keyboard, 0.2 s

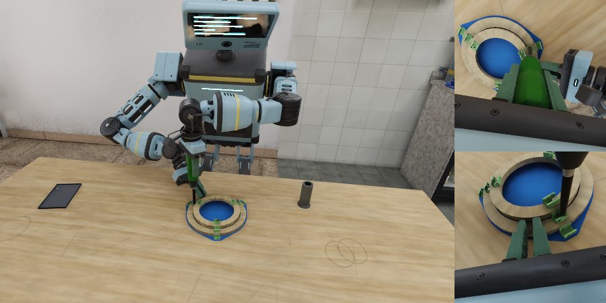R -81 628 830, 58 54 -61, -72 1 -69, 10. L -104 493 782, 0 100 0, -50 0 87, 33. Base. Camera 656, 1 47 88, 100 -2 0

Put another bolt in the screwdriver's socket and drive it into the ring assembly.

L> x33
